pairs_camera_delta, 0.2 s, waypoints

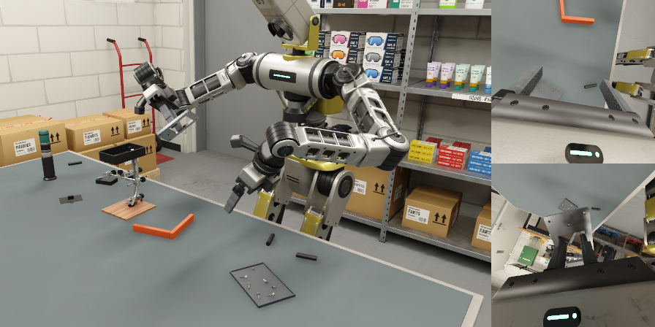R -203 -111 1218, 50 79 -36, 34 21 92, 26. L -3 81 1032, -38 63 67, 60 -38 70, 110. Base. Camera 595, 2 -94 -33

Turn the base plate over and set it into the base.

R: position x=-28 y=+12 z=+6 rotation rx=+24.4 ry=+24.3 rz=+0.3 grip=+13 | L: position x=+27 y=+78 z=-43 rotation rx=-21.4 ry=+18.4 rz=-3.1 | base forward=+0 left=+0 turn_left=+0.0
